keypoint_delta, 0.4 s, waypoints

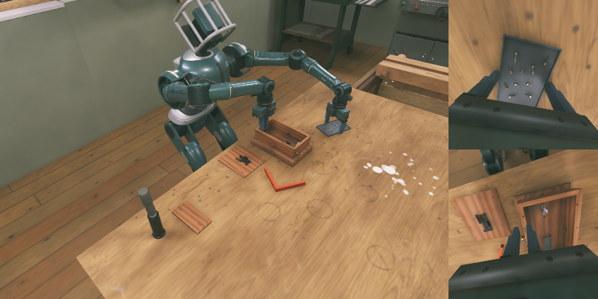R 146 778 1076, 0 100 -1, 71 0 70, 15. L 528 892 1212, 0 100 0, 41 0 -91, 96. Base. Camera 905, -3 65 76, 100 5 0

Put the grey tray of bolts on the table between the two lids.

R495499497499500500501500499 L500492500496500509504500490 B500500500
